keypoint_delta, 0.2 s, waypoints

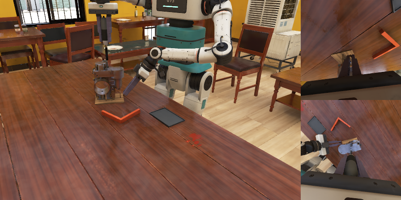R -219 235 1149, 0 100 -2, -98 0 21, 30. L -124 496 1097, -61 79 -1, 3 0 -100, 8. Base. Camera 553, 0 44 90, 100 -1 0

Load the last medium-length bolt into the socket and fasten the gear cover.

R500499500471500507530500494 L508495498500500508500500492 B500500500
